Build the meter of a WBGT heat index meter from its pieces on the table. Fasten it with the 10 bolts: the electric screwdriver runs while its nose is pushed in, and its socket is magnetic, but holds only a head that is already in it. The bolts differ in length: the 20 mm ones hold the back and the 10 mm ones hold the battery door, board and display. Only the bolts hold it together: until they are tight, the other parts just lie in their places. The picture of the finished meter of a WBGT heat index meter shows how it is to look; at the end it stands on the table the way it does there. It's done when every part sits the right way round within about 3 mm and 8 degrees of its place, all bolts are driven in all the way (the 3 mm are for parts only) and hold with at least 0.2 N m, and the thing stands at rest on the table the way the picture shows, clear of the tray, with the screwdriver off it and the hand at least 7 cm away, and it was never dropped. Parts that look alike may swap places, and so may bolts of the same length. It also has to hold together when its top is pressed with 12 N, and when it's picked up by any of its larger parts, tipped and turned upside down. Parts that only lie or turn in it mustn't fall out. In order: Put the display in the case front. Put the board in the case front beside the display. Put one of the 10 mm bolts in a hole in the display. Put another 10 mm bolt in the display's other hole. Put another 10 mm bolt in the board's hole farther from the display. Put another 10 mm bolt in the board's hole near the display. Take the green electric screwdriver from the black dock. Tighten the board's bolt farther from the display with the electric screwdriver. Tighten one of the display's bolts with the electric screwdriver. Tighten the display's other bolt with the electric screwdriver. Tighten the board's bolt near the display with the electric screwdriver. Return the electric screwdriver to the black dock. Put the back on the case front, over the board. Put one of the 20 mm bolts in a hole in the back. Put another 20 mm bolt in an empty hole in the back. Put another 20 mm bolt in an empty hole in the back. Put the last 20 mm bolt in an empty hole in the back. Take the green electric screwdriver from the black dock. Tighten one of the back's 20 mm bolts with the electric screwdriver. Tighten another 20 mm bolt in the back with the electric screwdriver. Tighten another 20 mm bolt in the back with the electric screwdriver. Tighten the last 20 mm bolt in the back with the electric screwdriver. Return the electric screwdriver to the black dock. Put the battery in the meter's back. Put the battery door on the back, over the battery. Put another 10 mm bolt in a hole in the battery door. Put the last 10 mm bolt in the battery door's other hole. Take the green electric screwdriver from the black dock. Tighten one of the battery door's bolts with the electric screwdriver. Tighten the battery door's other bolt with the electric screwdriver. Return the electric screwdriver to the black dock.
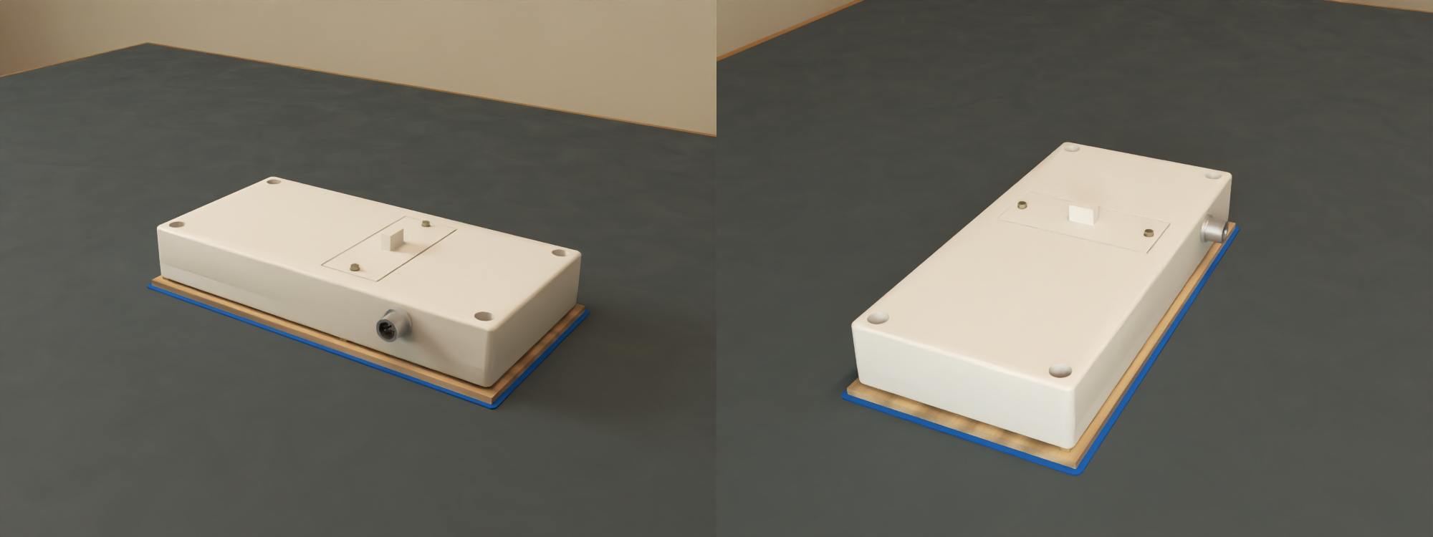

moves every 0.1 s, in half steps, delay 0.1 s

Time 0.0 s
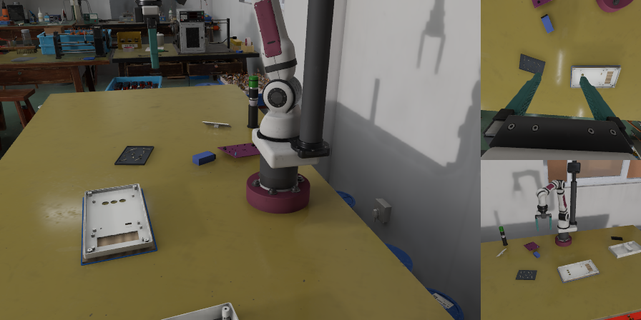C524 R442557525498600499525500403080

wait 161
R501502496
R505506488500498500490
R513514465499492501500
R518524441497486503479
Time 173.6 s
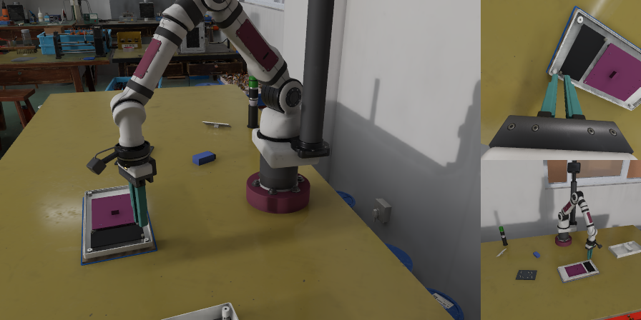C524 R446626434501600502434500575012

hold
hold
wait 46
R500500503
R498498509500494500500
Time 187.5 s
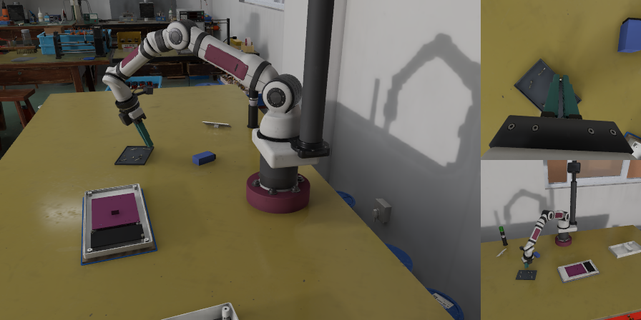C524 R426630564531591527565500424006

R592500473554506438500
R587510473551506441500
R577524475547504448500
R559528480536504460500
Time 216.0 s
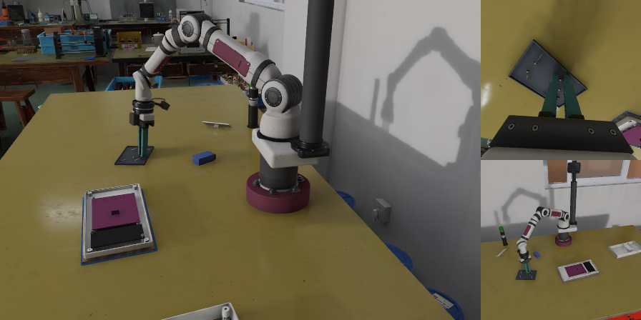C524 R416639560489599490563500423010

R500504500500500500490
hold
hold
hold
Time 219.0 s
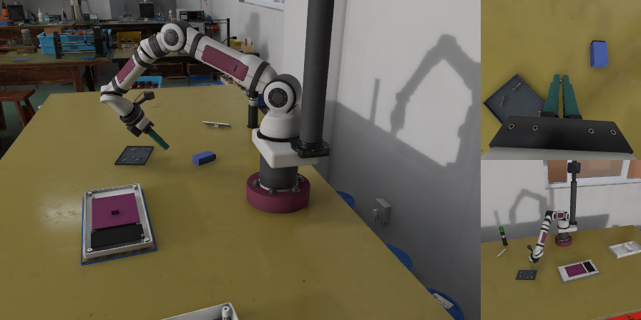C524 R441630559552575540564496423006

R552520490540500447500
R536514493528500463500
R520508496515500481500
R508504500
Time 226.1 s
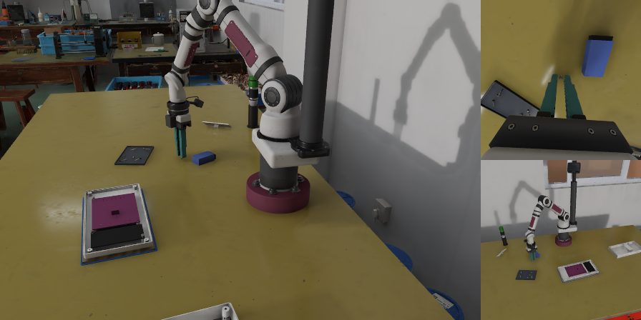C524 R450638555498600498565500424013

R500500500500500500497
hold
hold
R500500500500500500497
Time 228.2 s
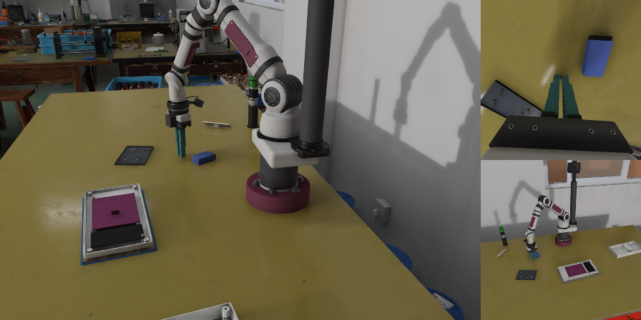C524 R450637555498600498565500424005

R497476476500494500500
R493474448500486500500
R491472421500480500500
R487474404499476499500
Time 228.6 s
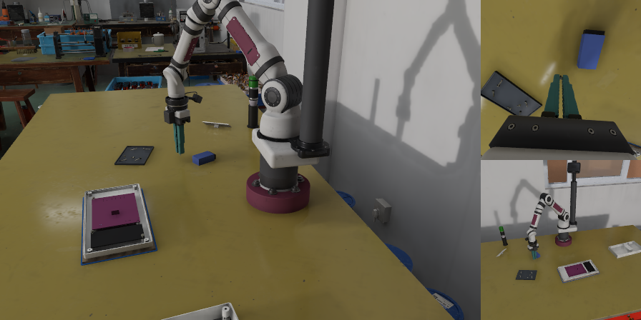C524 R449632550498600499568501427005

R485476397496476499500
R485482392496474499500
R485486389497472500500
R486492390497472500500
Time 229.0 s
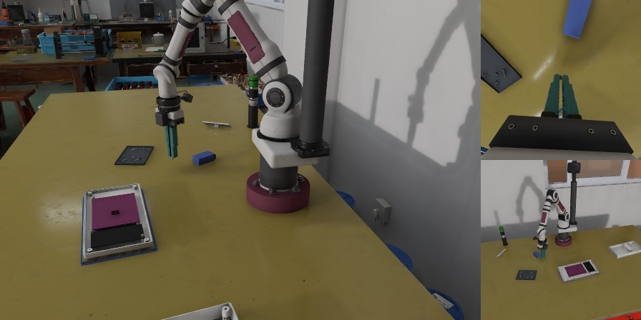C524 R446627529499600499580500440005

R488496392497474500500
R486498390496474499500
R486496390494472500500
R485496389496472502500
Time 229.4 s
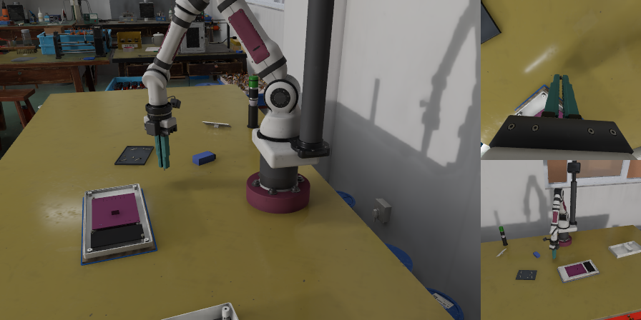C524 R443626507500600500590500456005

R485496389497472500500
R485500389496474499500
R486506390496474499500
R486512390496474502500
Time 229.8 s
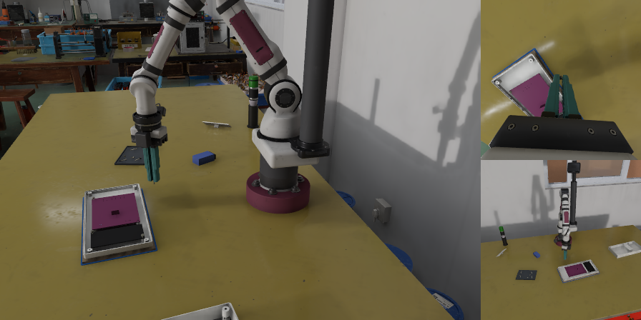C524 R440625484500600499597500475005

R488516392496474502500
R487520399496476499500
R490518416496480499500
R492512444497486500500
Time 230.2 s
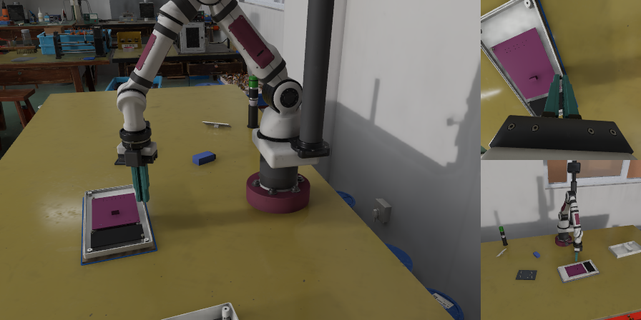C524 R437629462501600499600499493005

R496506472
R497504489497498500500
hold
hold
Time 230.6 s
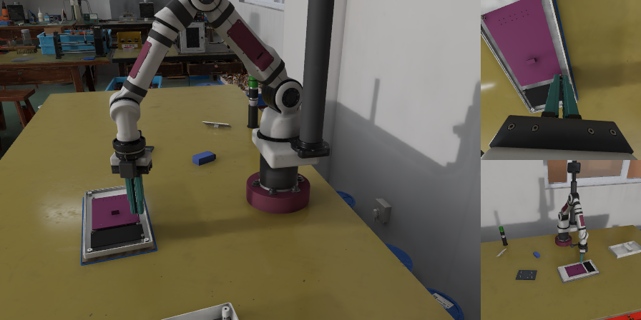C524 R436630454501600498600499499005

hold
hold
hold
hold
hold
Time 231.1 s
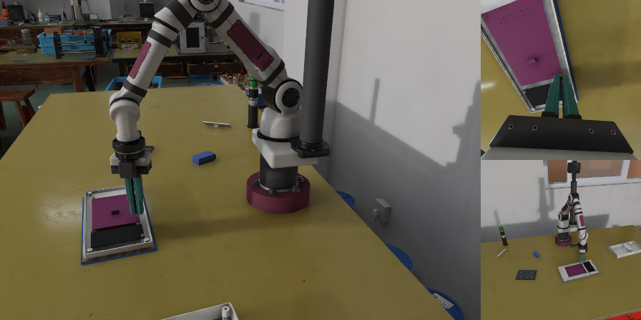C524 R436630453501600497600499499005

hold
hold
hold
hold
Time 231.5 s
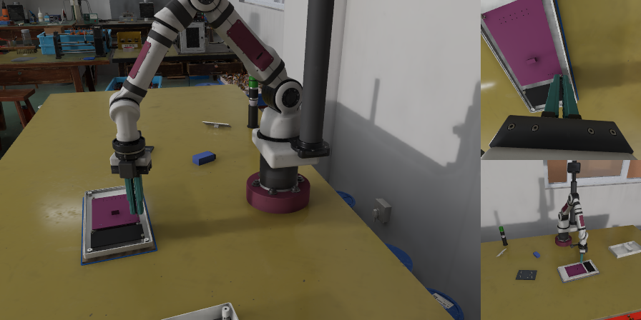C524 R436630453501600497600499499005

hold
hold
R500504500
R500506500
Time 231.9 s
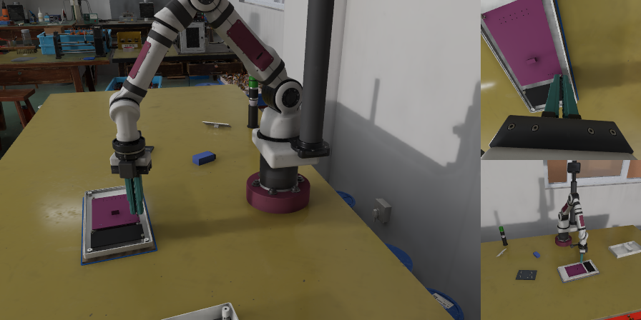C524 R436630453501600497600499499005

R500508500
R499508501
R499510501
R500510500
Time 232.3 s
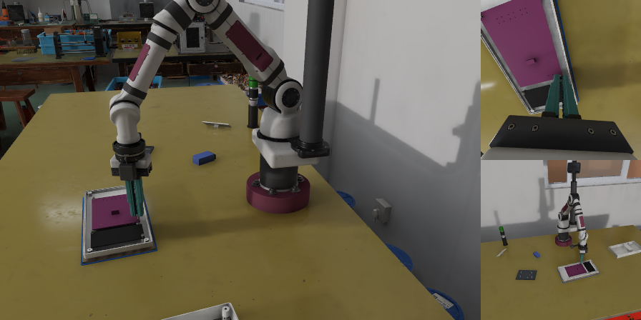C524 R436632454501600497600499499005

R501510499
R500500500
hold
hold
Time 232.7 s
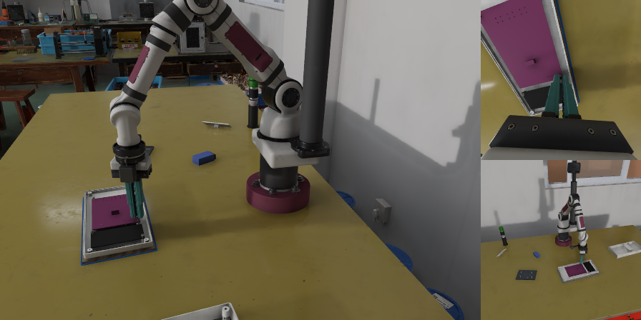C524 R436633454501600497600499499005

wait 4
R501500499
R501502499
R501502499
hold
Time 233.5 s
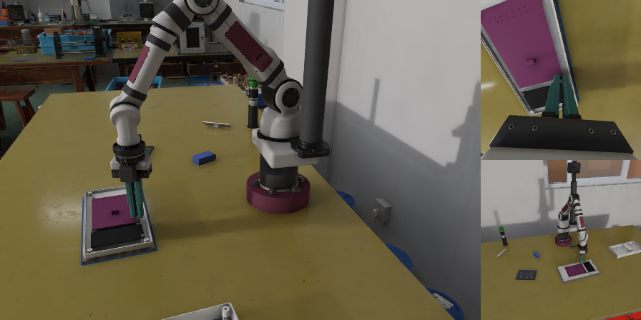C524 R436633453501600497600499499004

R501502501
hold
R500502503
hold
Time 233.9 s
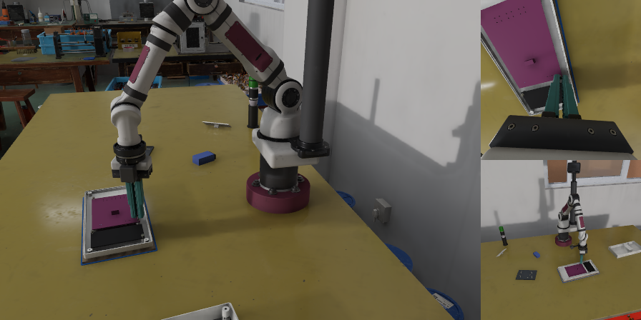C524 R436633454501600497600499499004

R497502503
R497502500
hold
R500502497
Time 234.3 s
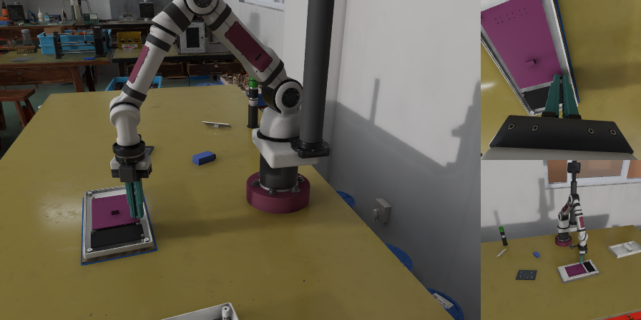C524 R436633454501600497600499499004

hold
R503502497
hold
R504502498
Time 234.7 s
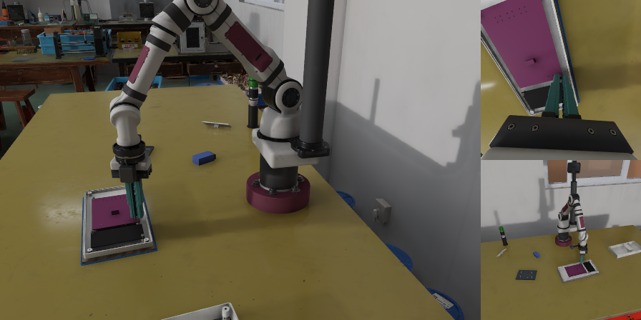C524 R436633453501600497600499499004

R503502500
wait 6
R501502501
R500504500
R500508500
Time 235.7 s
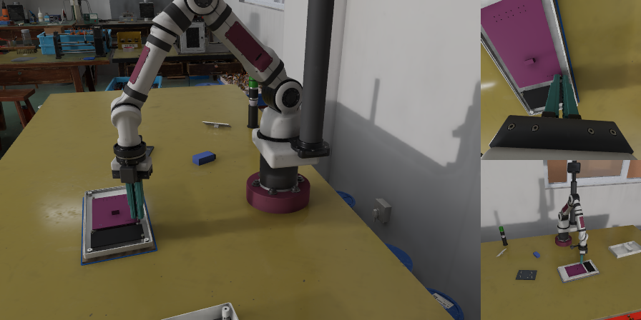C524 R436633453500600497600500499004

R500508500
R500506503
hold
R500500500
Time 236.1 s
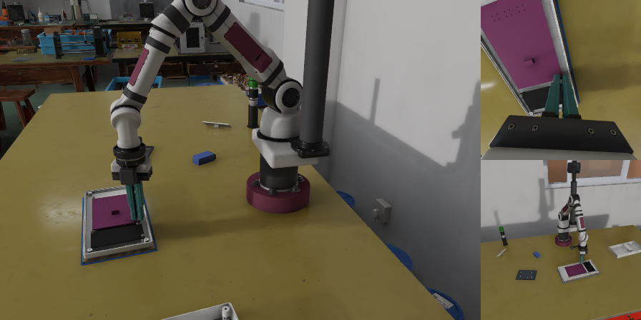C524 R436634453501600497600499499004

hold
hold
hold
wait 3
R500500500500498500500
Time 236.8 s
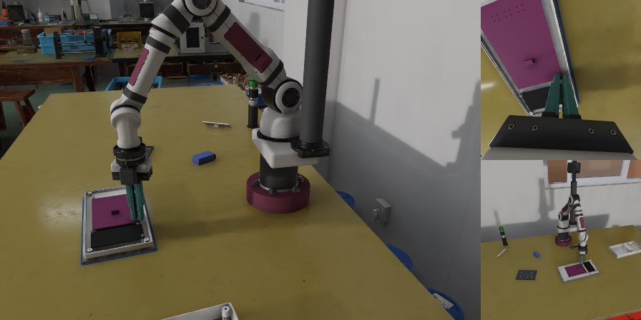C524 R436634453501600497600499499004

R500502500500480500500
R497504500500458500500
R499504499500438500500
R500504497499426501500
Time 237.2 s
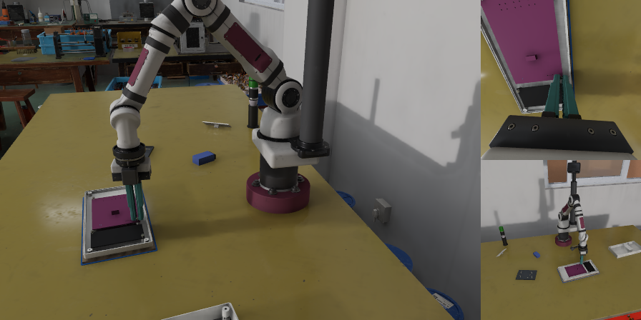C524 R436634453502600497598499519004

R500504500499414501500
R501504501499406501500
R500504503500400500500
R499504504500400500500
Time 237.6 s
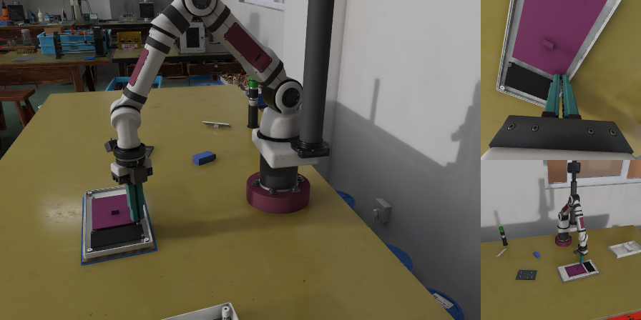C524 R437634451502600498569500573004

R497504503500406500500
R496504502500416503500
R496504499501434501500
R496504499501454501500
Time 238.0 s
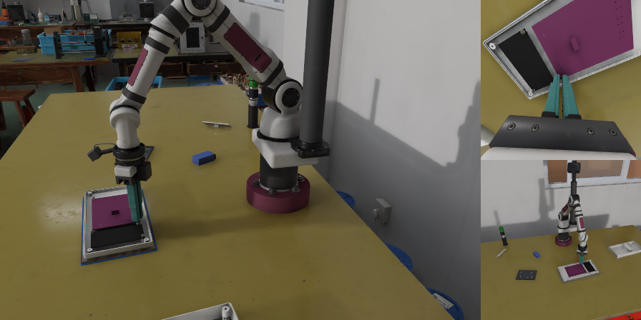C524 R438634451503600500512500599004

R497504497500490503500
R499504499499524504500
R500504500499554501500
R499504501500576500500
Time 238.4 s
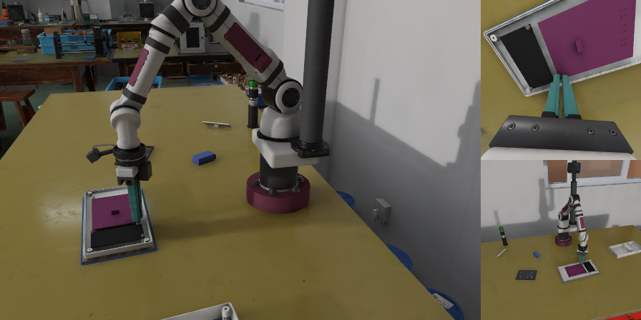C524 R438634451502600500512499599004

R499504501500592500500
R497506503500600500500
R497506503501602501500
R499506501503602500500
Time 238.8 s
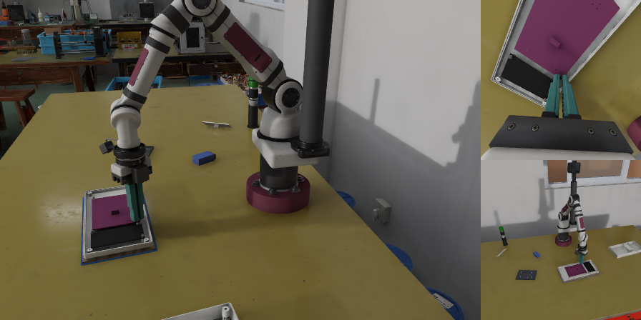C524 R437634451503600497570500571004

R499506501503604500500
R500506503501604499500
R500506503500604500500
R500506503503604500500
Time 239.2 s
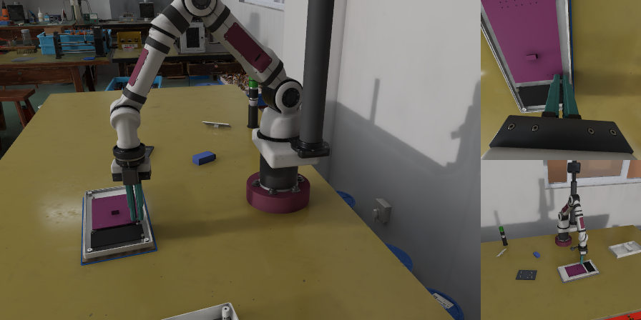C524 R436634453501600497600499506004

R501506501503604500500
R501506501501602499500
R501506501501602499500
R503506500501604499500
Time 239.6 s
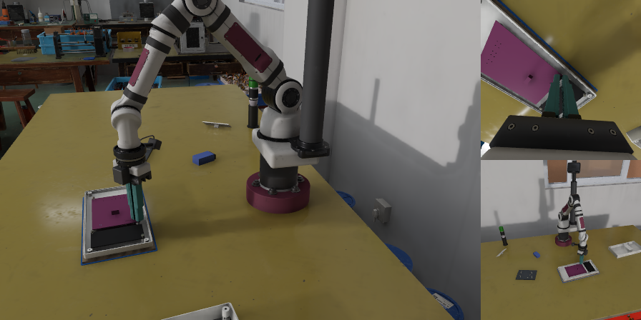C524 R437634454499600497578499438004

R503506500500604500500
R503506500499604499500
R503506500500604497500
R503504500500604497500
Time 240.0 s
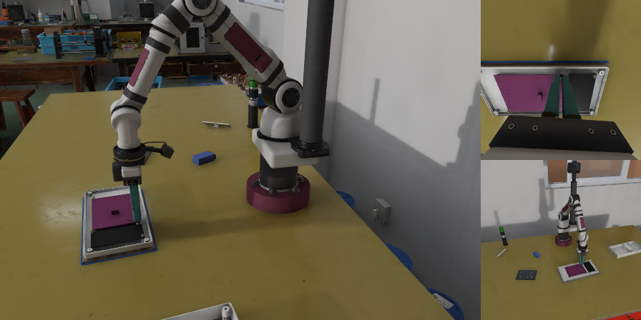C524 R438634455497600499516499401004

R503504500500604500500
R503504500500604500500
R503504500499604499500
R503504500499604499500
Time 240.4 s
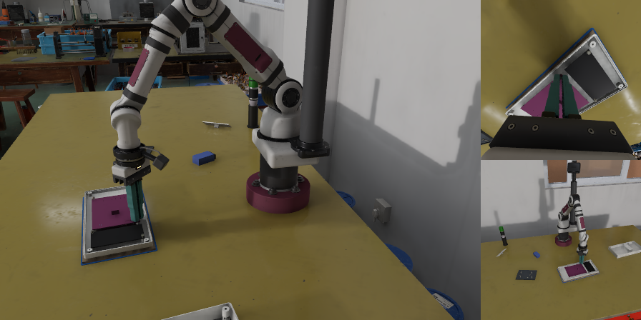C524 R440634455497600501454499411004

R501504499500604497500
R501504499500602497500
R501504499500604500500
R501504499500604500500
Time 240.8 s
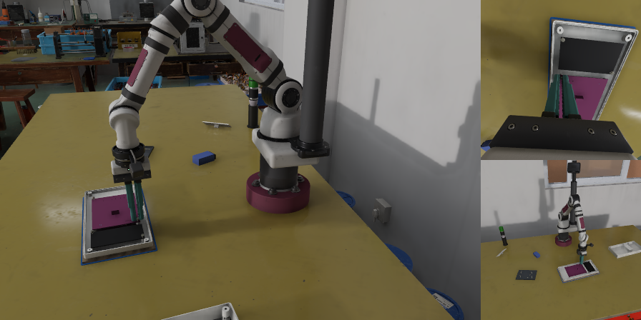C524 R441634453499600502403500474004

R501504499500604500500
R500504497500604500500
R499506499500604500500
R499506499499600501500
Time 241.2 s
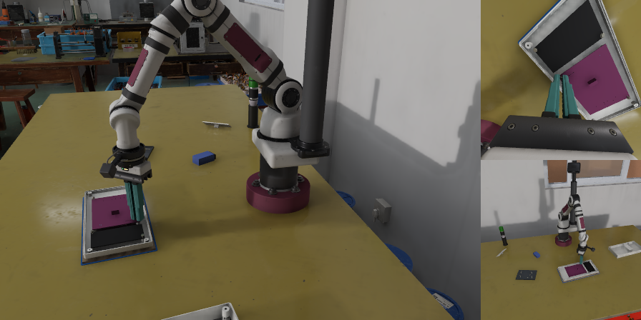C524 R440634452501600503411500546004

R499506499499584501500
R499506499500562500500
R499506499500536500500
hold
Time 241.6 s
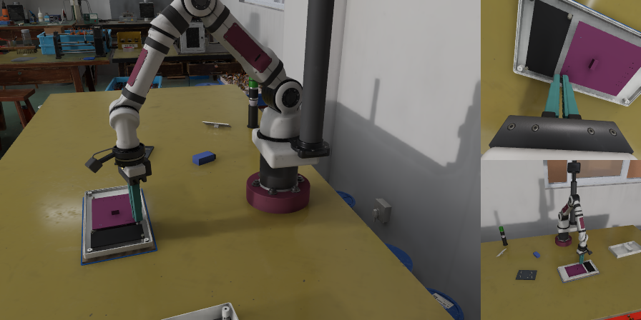C524 R439634451503600502447500585004

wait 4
R499504499
R499502499499500501515
R499502499499500501507
hold
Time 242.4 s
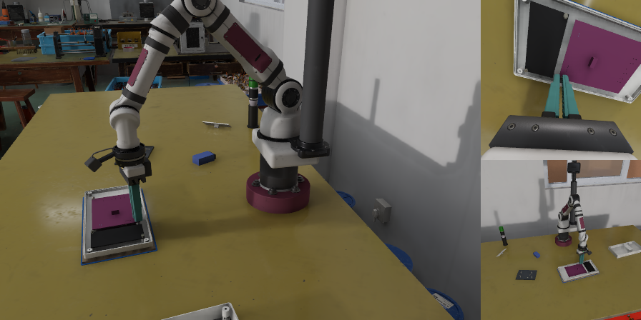C524 R439634451502600502449500586006

hold
hold
hold
R500498500
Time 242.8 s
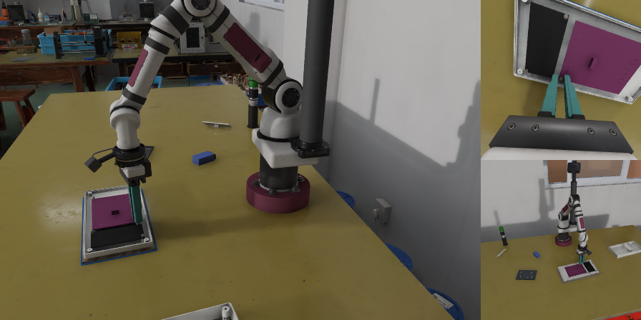C524 R439635451502600501449500586011

R500484500
R500466500
R500454500
R500456500
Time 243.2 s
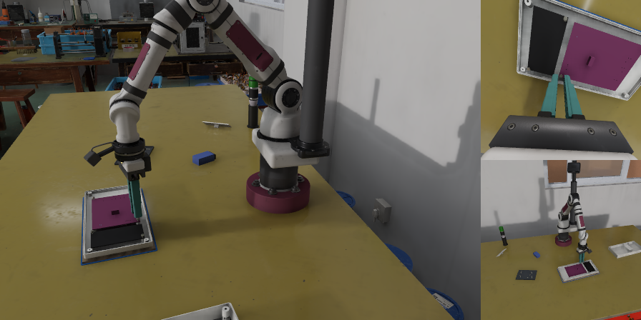C524 R439630451502600501449500586011

R500470500
hold
hold
hold
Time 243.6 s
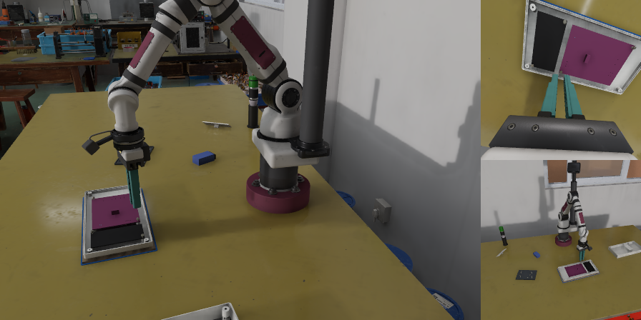C524 R439625451502600501449500586011

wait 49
R500500500500500500503
R503500506
R506498514500498500516
R514494538503496497500
R524488565504496496517
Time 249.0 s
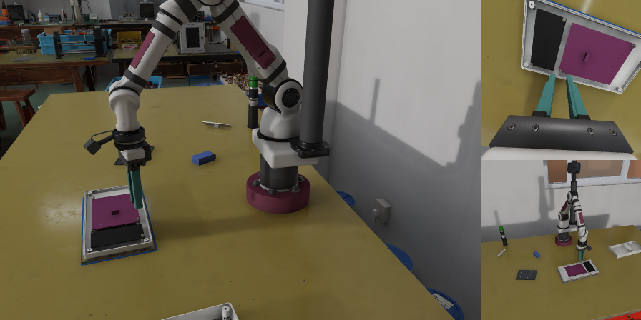C524 R440625452502600501449500586027

R534486588505494494500
R539486600507492493518
R542486606508492491500
R546484607508492491508
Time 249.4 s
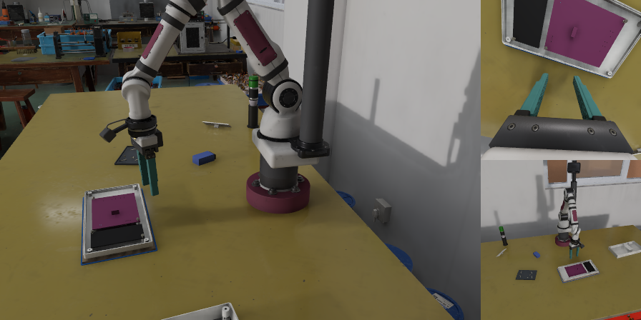C524 R446622468505600504445500583058

R548482608510492492500
R546482607510492492500
R542482606510492492500
R542482606510492492500
